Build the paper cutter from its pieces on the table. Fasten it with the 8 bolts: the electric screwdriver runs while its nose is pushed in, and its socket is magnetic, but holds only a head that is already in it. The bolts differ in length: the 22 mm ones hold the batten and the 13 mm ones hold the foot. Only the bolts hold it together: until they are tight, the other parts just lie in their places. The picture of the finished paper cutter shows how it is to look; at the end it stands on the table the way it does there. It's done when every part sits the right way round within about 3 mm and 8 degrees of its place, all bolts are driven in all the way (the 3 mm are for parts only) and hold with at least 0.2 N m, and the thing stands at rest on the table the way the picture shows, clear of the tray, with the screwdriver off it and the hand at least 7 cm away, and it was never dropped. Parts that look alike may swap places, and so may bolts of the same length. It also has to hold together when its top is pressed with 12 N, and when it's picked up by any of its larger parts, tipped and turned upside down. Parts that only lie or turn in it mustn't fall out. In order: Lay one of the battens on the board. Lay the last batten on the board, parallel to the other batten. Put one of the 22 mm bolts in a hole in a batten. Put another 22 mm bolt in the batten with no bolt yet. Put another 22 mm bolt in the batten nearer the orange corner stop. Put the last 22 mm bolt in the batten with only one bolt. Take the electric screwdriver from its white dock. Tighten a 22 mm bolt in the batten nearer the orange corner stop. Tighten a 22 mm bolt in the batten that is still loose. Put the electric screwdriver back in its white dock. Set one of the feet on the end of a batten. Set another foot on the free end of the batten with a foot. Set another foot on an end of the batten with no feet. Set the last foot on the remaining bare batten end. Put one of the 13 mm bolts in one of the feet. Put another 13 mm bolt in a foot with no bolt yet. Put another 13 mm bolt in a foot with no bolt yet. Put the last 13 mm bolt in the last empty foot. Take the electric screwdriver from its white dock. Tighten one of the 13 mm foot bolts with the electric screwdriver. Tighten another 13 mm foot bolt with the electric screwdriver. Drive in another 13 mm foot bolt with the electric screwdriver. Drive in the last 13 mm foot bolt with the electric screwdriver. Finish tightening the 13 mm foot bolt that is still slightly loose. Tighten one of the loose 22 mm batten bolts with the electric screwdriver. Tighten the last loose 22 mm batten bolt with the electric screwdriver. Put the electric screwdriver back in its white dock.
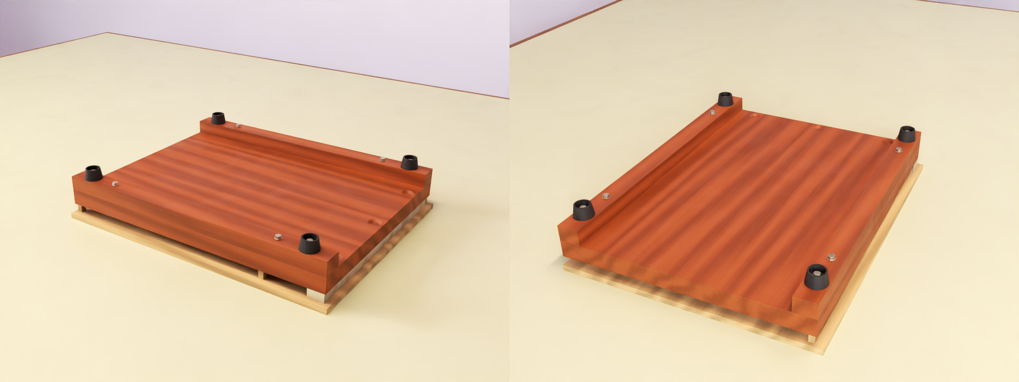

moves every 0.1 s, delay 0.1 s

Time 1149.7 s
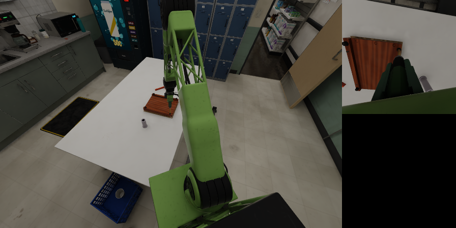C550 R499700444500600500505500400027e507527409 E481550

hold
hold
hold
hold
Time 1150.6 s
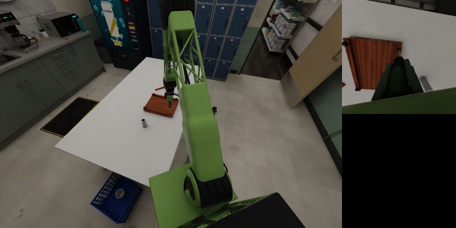C550 R499700444500600500505500400027e507527409 E481550

hold
hold
R501504500
hold
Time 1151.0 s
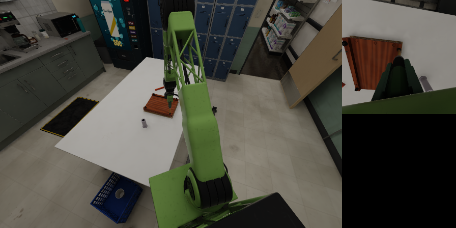C550 R499701445499600500505500400027e507528410 E481550

R501504499
hold
R501504499
hold
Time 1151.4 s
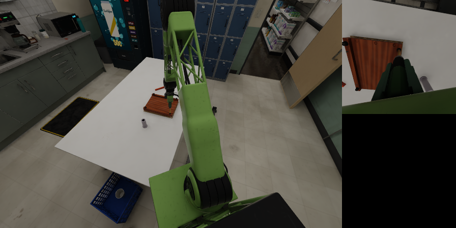C550 R499701444500600500505500400027e507528410 E481550

R500504500
hold
R500504501
hold
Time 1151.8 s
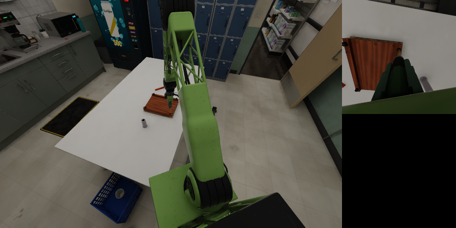C550 R499701445500600499505499400027e507528410 E481550

hold
R500504500
R500504499
hold
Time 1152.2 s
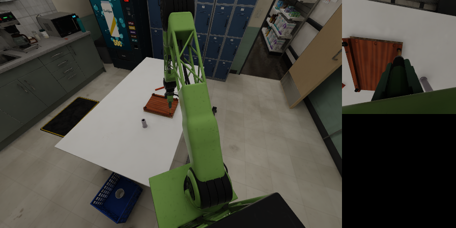C550 R500701445500600499505499400027e507528410 E481550

hold
R500504500500500500500
hold
hold
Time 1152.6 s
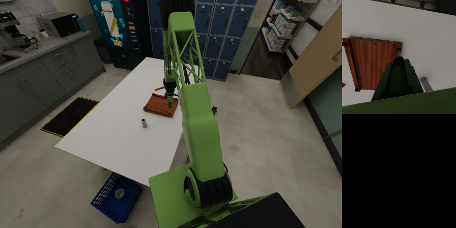C550 R499701444499600500506500400027e507528410 E481550

hold
hold
hold
R500504500
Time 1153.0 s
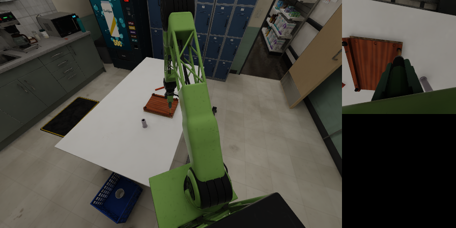C550 R500701445500600500505500400027e507528410 E481550

hold
R499505500
R499504501
R500504501
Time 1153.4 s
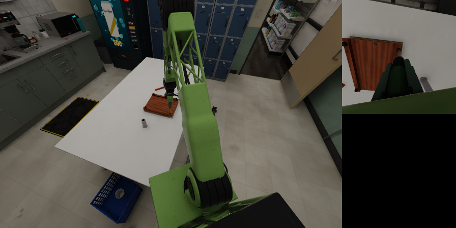C550 R499702445500600500505500400027e507528410 E481550

hold
R501504500
hold
hold
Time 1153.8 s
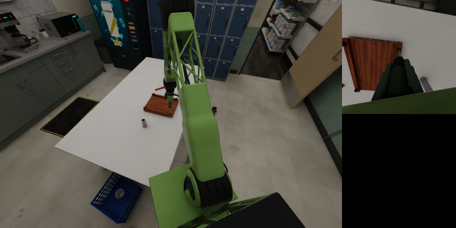C550 R500702445500600500505500400027e507529410 E481550

hold
hold
hold
R499504500
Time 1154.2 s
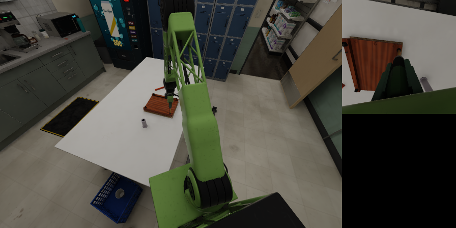C550 R500702445500600500505500400027e507529410 E481550

hold
R499504500
hold
hold
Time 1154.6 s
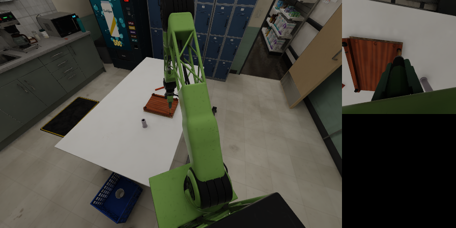C550 R500702445500600500505500400027e507529410 E481550

R500504499
hold
hold
hold
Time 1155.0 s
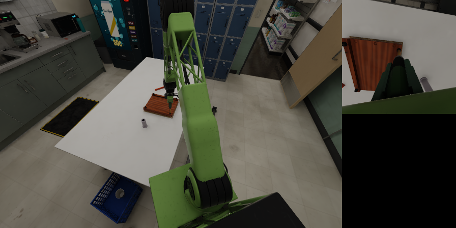C550 R500702444500600500505500400027e507529410 E481550

hold
hold
hold
hold
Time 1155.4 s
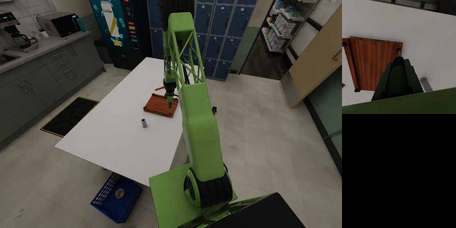C550 R500702444500600500505500400027e507529410 E481550

hold
R500503500
hold
hold
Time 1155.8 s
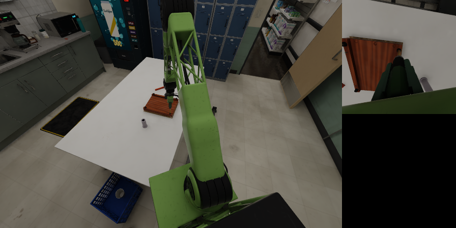C550 R500702444500600500506500400027e507529410 E481550

hold
hold
hold
hold
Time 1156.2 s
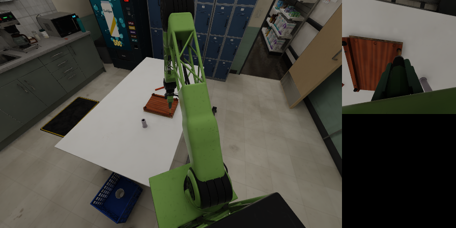C550 R499702444500600500507500400027e507529410 E481550

hold
hold
hold
hold
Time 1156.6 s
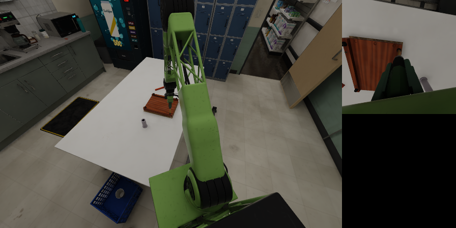C550 R500702444500600500505500400027e507529410 E481550

hold
hold
hold
hold
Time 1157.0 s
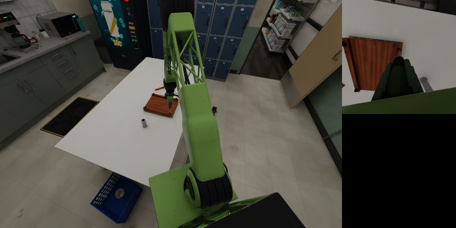C550 R499702444499600500505500400027e507529410 E481550

R500504500
R500503500
hold
hold
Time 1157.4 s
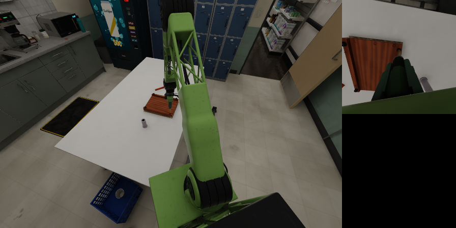C550 R499702444499600500505500400027e507529410 E481550

hold
hold
R501503500
hold
